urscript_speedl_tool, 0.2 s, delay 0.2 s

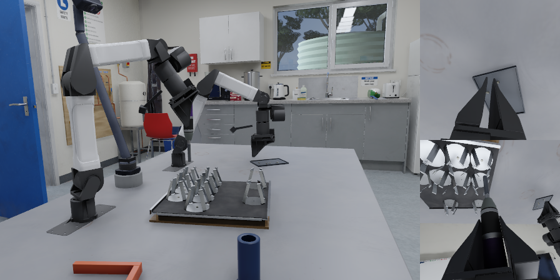R -84 110 1009, 54 84 8, -14 0 99, 33. L 185 296 1355, 2 100 -5, 25 5 97, 10. Camera 344, 0 16 99, 100 3 0

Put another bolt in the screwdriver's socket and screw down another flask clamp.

speedl(in_tool([0.000, 0.000, 0.000, 0.00, 0.00, 0.00]), a=5) # right
rq_move(177) # right
speedl(in_tool([-0.037, 0.035, 0.006, 0.04, -0.03, 1.54]), a=5) # left
rq_move(221) # left
